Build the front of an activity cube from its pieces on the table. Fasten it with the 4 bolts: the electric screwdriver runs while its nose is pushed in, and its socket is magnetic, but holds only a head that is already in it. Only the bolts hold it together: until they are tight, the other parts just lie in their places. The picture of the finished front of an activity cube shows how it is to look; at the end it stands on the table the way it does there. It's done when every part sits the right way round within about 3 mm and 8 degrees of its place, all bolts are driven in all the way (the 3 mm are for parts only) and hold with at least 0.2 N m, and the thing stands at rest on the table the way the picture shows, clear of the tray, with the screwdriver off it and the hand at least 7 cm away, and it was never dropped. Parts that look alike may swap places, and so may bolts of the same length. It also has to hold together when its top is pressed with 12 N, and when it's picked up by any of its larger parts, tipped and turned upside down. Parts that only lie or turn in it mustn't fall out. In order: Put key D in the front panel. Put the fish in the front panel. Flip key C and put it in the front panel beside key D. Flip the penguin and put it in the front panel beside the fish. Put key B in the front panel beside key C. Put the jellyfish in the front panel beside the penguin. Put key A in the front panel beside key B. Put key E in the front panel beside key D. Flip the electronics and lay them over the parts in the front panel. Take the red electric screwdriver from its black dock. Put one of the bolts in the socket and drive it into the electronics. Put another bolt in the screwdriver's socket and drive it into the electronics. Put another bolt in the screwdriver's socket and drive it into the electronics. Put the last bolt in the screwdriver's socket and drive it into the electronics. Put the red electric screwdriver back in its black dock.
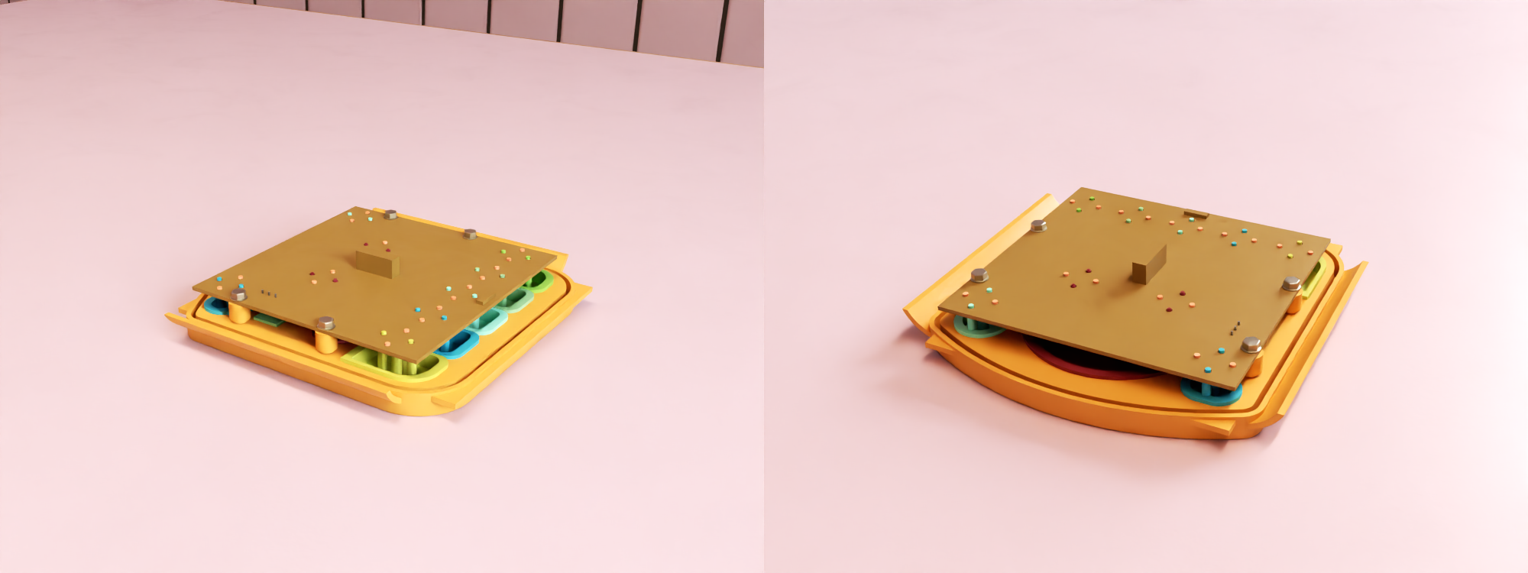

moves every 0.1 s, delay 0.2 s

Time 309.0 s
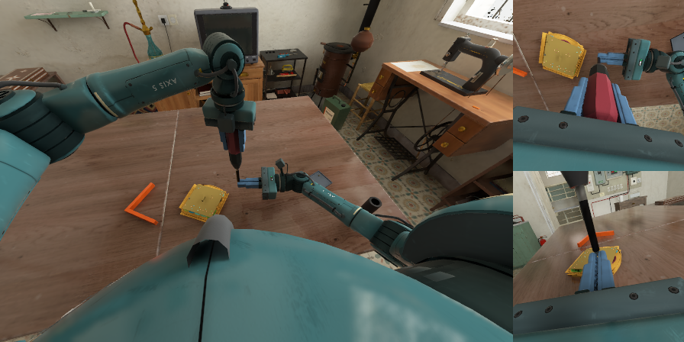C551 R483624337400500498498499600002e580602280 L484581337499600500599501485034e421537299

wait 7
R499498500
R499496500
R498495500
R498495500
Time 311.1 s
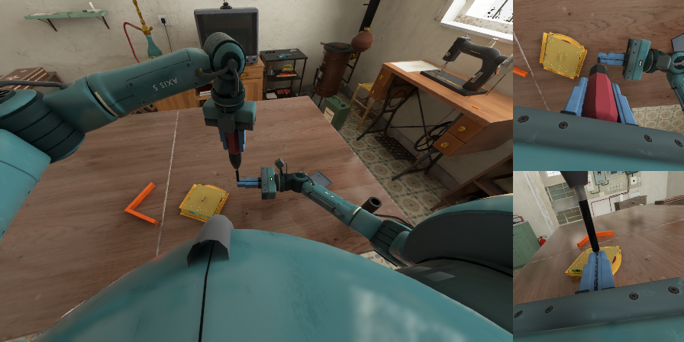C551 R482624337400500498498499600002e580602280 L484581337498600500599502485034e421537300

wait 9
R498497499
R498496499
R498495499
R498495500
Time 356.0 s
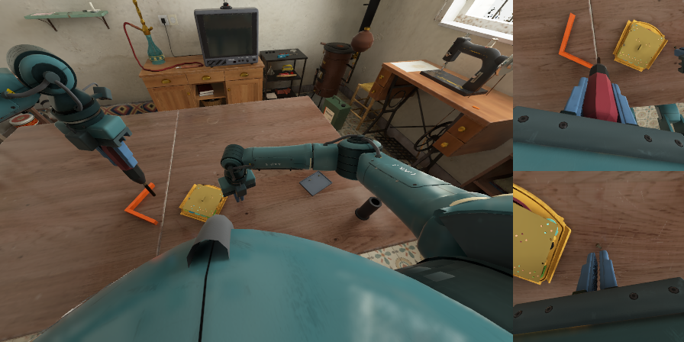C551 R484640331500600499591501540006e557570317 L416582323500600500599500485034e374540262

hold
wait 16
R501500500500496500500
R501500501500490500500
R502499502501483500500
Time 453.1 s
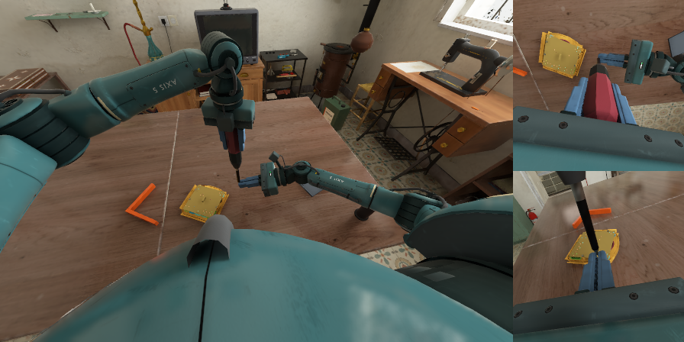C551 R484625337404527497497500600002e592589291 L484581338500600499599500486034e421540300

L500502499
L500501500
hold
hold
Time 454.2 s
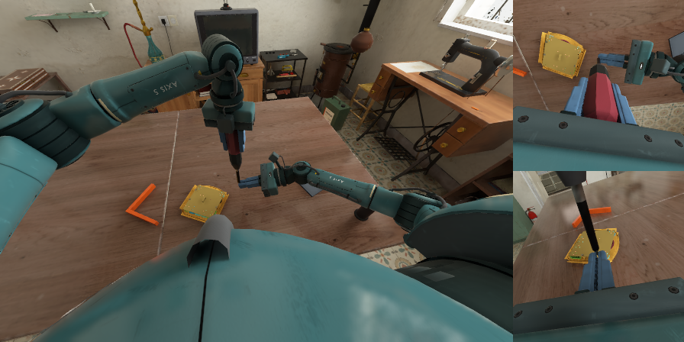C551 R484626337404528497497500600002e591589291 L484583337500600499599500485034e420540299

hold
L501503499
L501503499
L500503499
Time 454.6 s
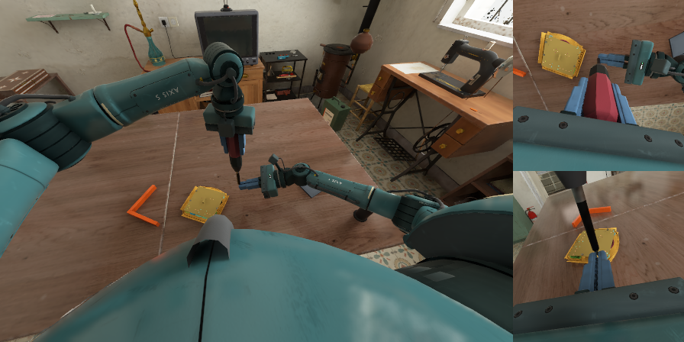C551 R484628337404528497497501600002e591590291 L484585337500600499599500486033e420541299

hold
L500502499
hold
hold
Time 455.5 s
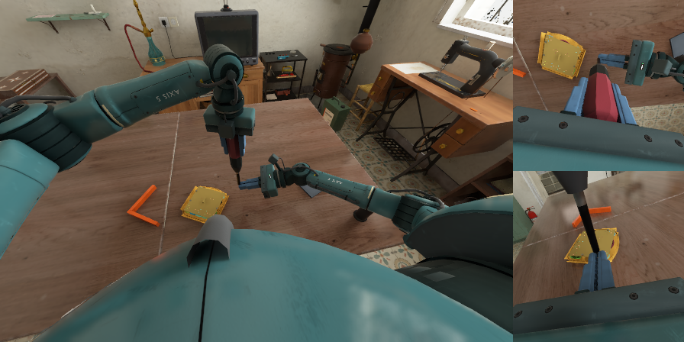C551 R484627337404527497497500600002e591590291 L484585337500600500599500485034e420541299

R497497500500500514500
R497497500500500514500 L501501500499500500500
R498498500500500513500
R498497500500500509500
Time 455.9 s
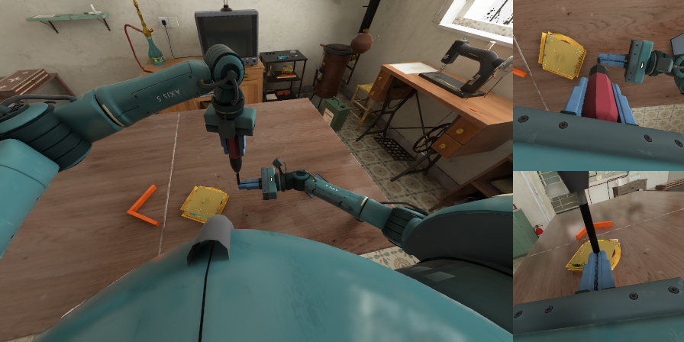C551 R483627337401510498498500600002e586596286 L484585337499600500599501486034e420541299

hold
R499500499
R499502499
R499502500
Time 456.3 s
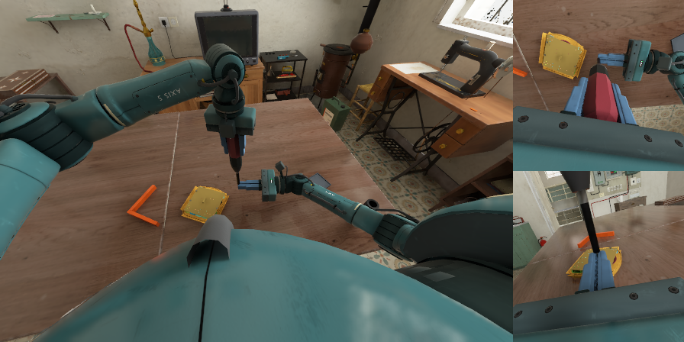C551 R483627337400500498498500600002e582600283 L484585338499600500599501486034e421541299

L501501499
hold
hold
hold
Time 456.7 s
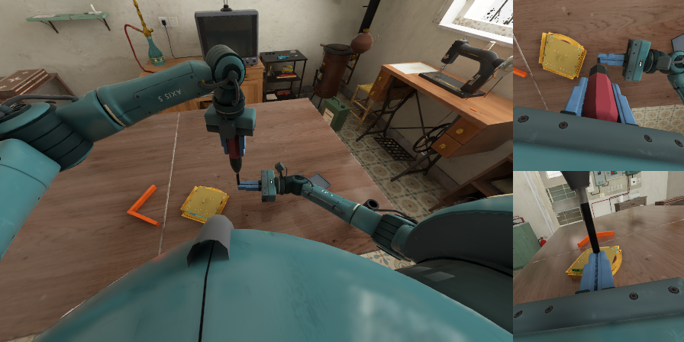C551 R482628337400500498498500600001e581600283 L484586337498600500599502486034e421541299

hold
hold
hold
hold
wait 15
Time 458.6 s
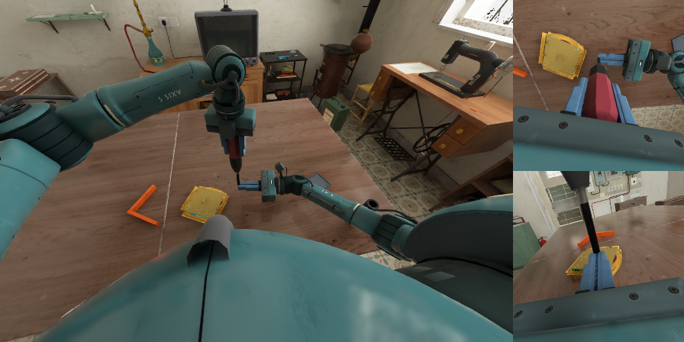C551 R483628337400500498498500600001e581600283 L484586337498600500599502486034e421541299

hold
hold
hold
hold
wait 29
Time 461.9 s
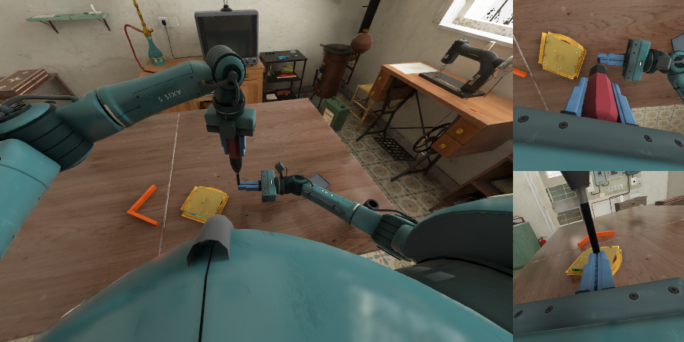C551 R483628337400500498498500600001e581600283 L484586337498600500599501486034e421541299

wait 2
Re494506494
Re490510488
Re488511487
Re487510488
Re489508490
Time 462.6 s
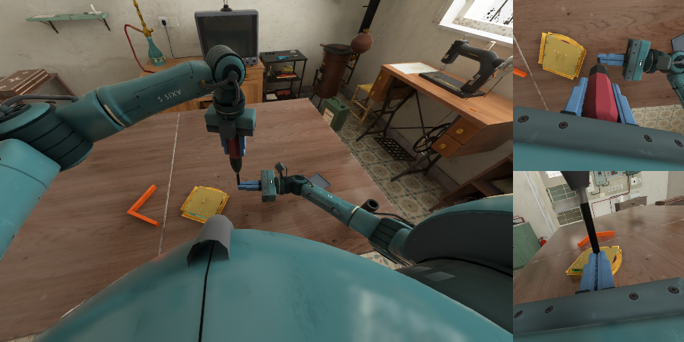C551 R483628337400500498498500600001e579602281 L484586337498600500599501485034e421541299

hold
hold
hold
hold
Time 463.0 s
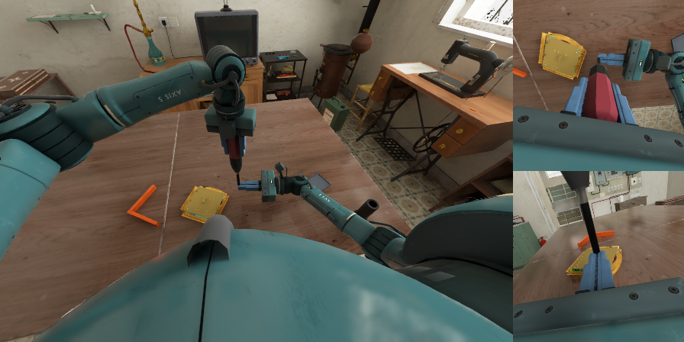C551 R483628337400500498498500600001e575605277 L484586337499600500599501485034e421541299

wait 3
R499500500
R499501500
hold
R500501500500500500514
R500501500500500500507
hold
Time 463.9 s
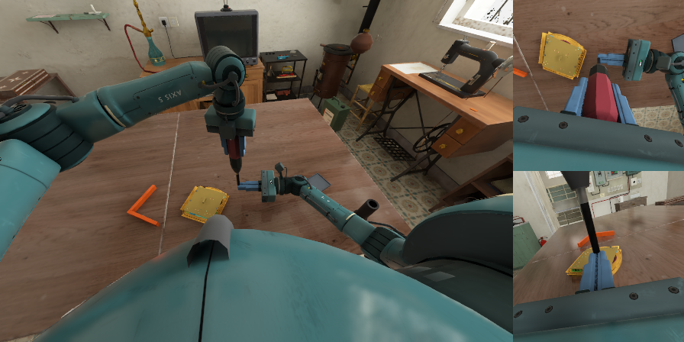C551 R482628337400500498498500600001e575605277 L484586337498600500599502486034e421541299

hold
hold
hold
hold
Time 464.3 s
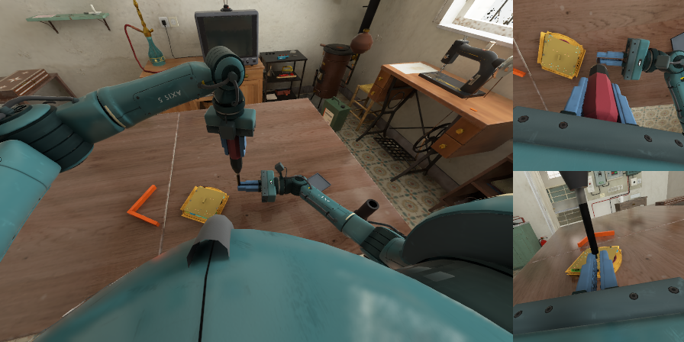C551 R482628337400499498498500600007e574605277 L484586337499600499599501485034e421542299

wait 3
L497497499
L492495499
R498500498500501499500 L485497499
R493501495499503495500 L478503498
R487504490498505491500 L474511497
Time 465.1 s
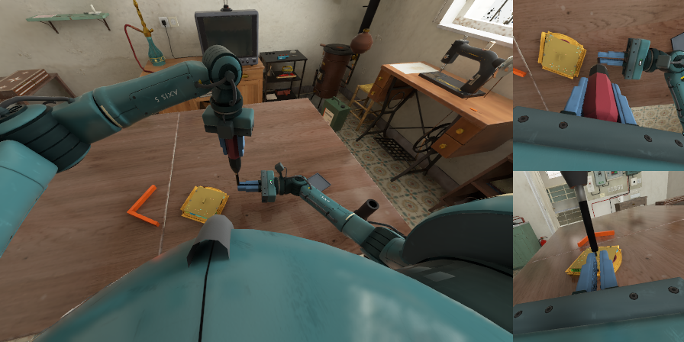C551 R482628337400499498498500600007e574605277 L483585337500600499599500486034e419542299

R480508486498507486500 L473518496
R478509484498508484500 L479518496499500500500
R481506486498508486500 L487511497
R485505489498507489500 L494506498
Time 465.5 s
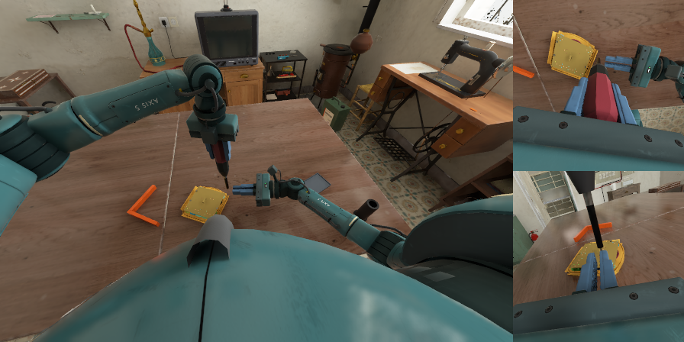C551 R477630333401513505505502600007e578605275 L472590336500600499599500486034e410544295

R486505490498506490500 L496504499
R486505489498505490500e503489519 L496505499
R486504488498505490500e495499507 L496505499500500499500
R486504488498505490500 L497506499
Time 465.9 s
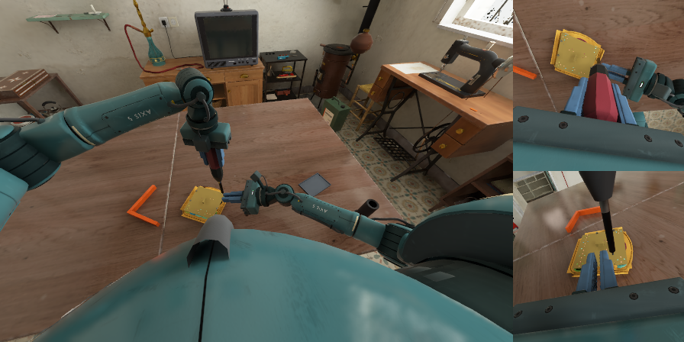C551 R469633328406531514516503599007e583601280 L468595335499600498599500486034e407546293

R486506489498506490500 L498506499
R488507492499506490493 L498507500
R490507493499506491500 L499508500
R491506493499505493500 L500507500
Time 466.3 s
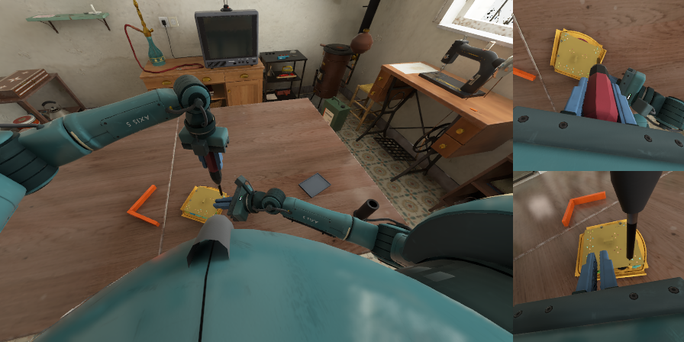C551 R463635322413545520524502597007e578604278 L467598335500600498599499485034e405548292

R492508494499503494500 L500503500
R495509495499502495500
R497511497
R499512498500501499500
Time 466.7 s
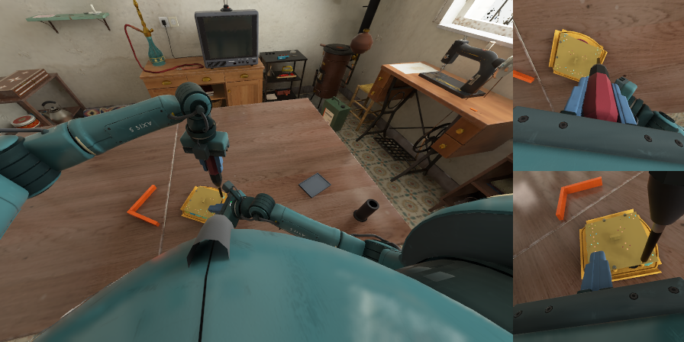C551 R459638319420555525530501595000e569609271 L466601335500600498599499485034e405550292

R500511499
R500508500
hold
R501506500
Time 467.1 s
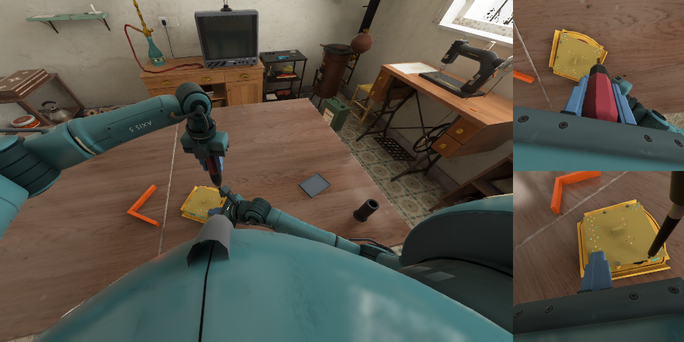C551 R458642319422556526532501595000e567610269 L466601335500600498599499486034e405550292

hold
hold
hold
hold
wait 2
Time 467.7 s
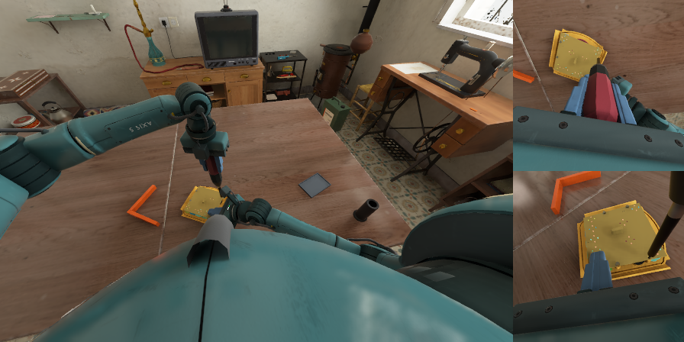C551 R457642319421556526532500595000e567610269 L466601335500600498599500486034e405550292

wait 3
L499500501
L499501501
hold
L500501500
L500501501
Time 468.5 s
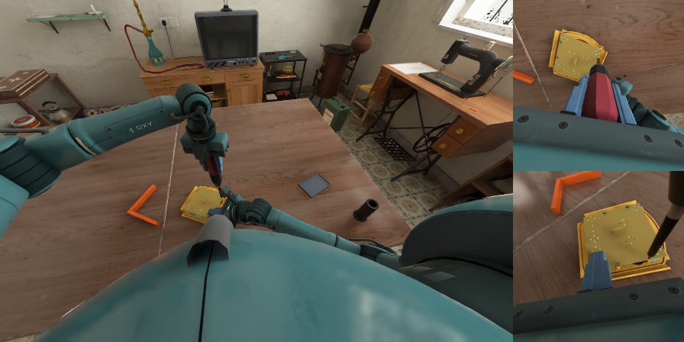C551 R457642319421556526532500595000e567610269 L466601335500600498599499486034e405550292

L499501501
L499501501
hold
L500500501
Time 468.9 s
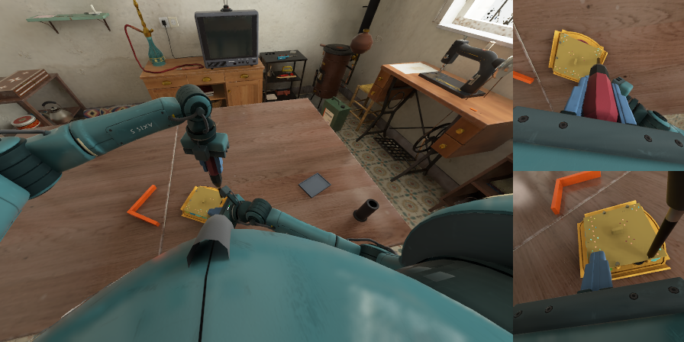C551 R457642319421556526532500595000e567610269 L466602335500600498599500486034e405550292

L500501501
L499501501
L499501501
hold
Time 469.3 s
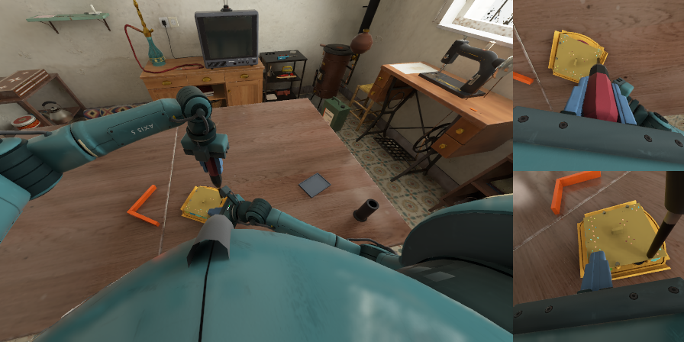C551 R457642319421556526532500595000e567610269 L466603335500600498599500486034e405551292

L500501501
L499501501
L499501501
hold
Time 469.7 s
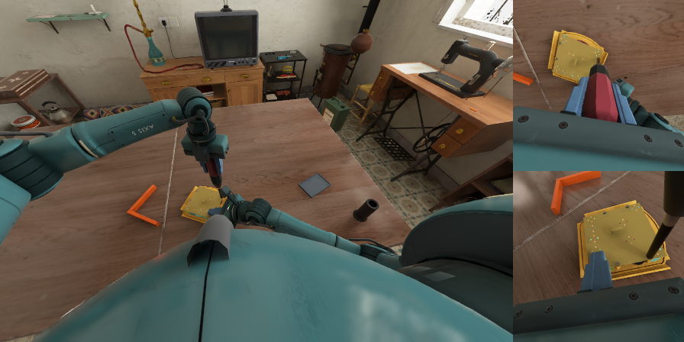C551 R457642319421556526532500595000e567610269 L466604336500600498599499486034e405551292

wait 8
L499502501
L499503501
hold
L500503500
L500504500
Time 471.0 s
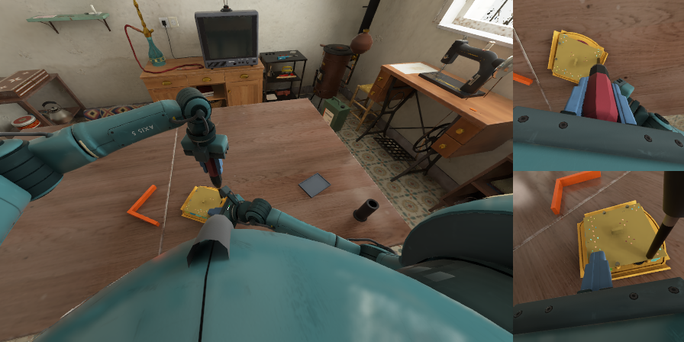C551 R457642319421556526532500595000e567610270 L466604336501600498599499485034e405551292

hold
L499503501
L499503501
L499504501
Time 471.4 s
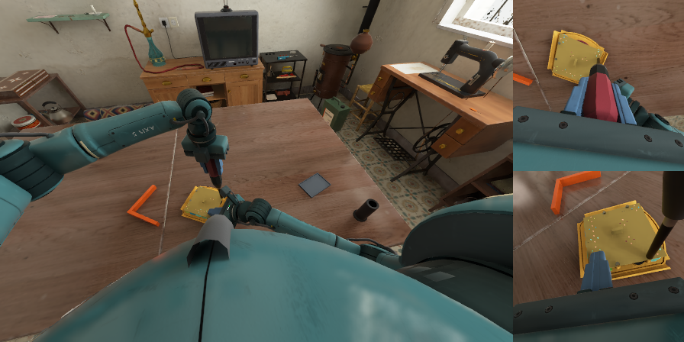C551 R457642319421556526532500595000e567610270 L466604336500600498599499486034e405551292

hold
hold
hold
L499504501
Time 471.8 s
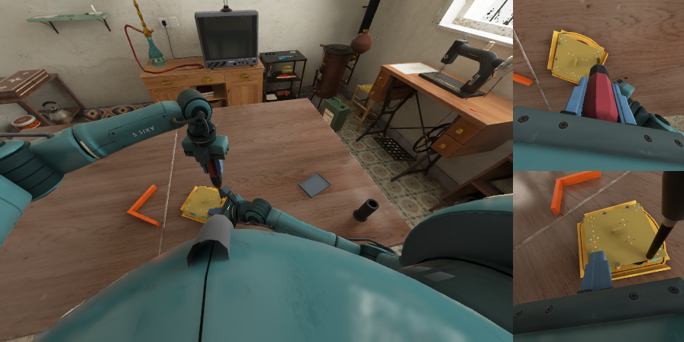C551 R457642319421556526532500595000e567610270 L466605336500600498599499486034e405551292

hold
L500504500
hold
hold
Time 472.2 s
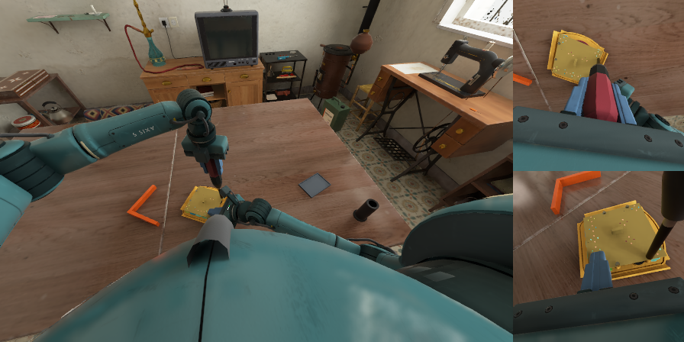C551 R457642319421556526532500595000e567610270 L466605336501600498599499486034e405552292

L499504501
hold
hold
hold
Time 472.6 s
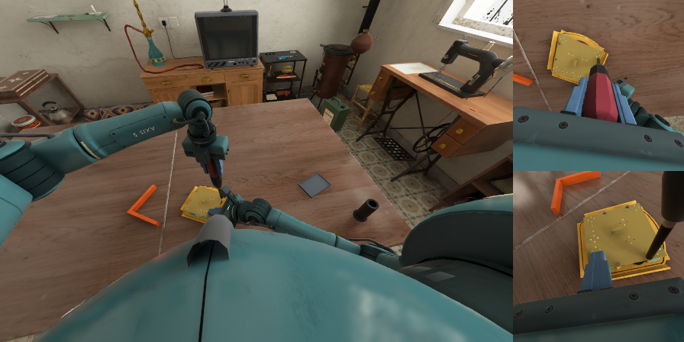C551 R457642319421556526532500595000e567610270 L466605336501600498599499486034e405552292

L499504500
L499504500
hold
hold
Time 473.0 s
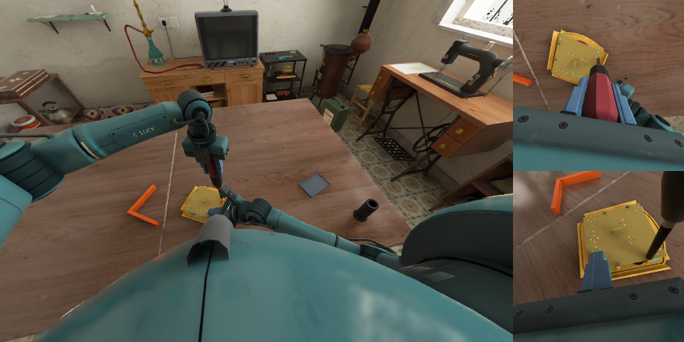C551 R457642319421556526532500595000e567610270 L466605336501600498599499486034e405552292

hold
hold
hold
Le501506499
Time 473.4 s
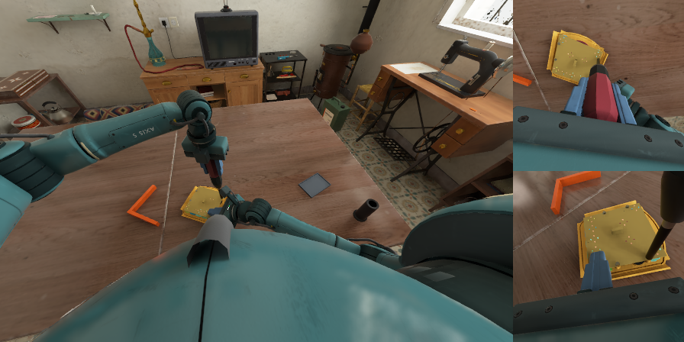C551 R457642319421556526532500595000e567610270 L466605336501600498599499486034e405552292

L499504501
hold
hold
L499504500
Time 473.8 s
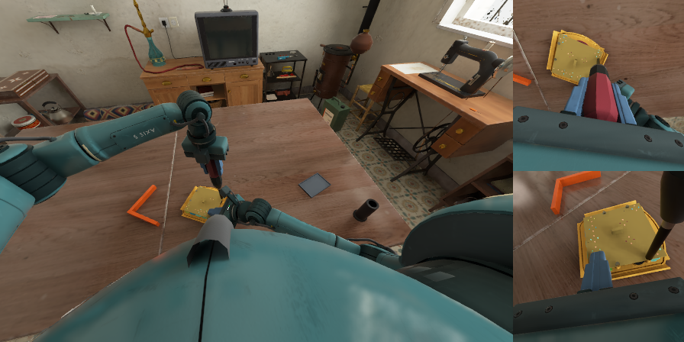C551 R457642319421556526532500595000e567610270 L466605336501600498599499487034e405553292

hold
hold
hold
hold
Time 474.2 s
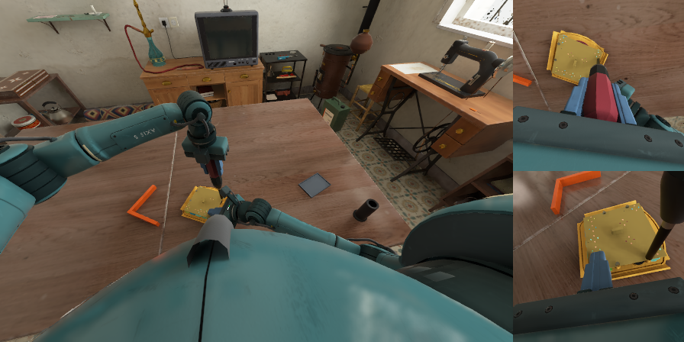C551 R457642319421556526532500595000e567610270 L466605336501600498599499486034e405553292

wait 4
R501506500499500498514
R501506500499500498508 L500503501
L500501501
L499498501
L499496500
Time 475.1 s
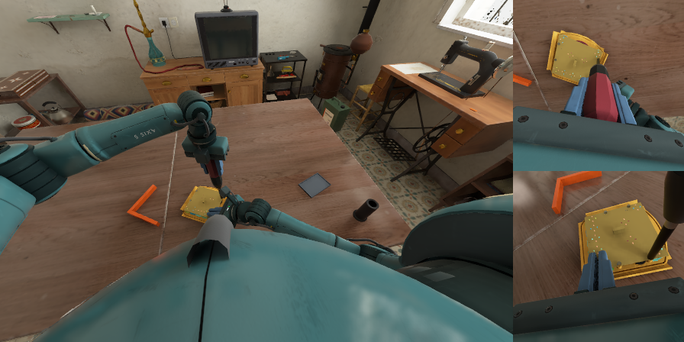C551 R457642318421556526532501595003e567610270 L466605336501600498599499486034e405553292

L499493500
L499489501
R502504502 L500486501
R502502501 L500487500
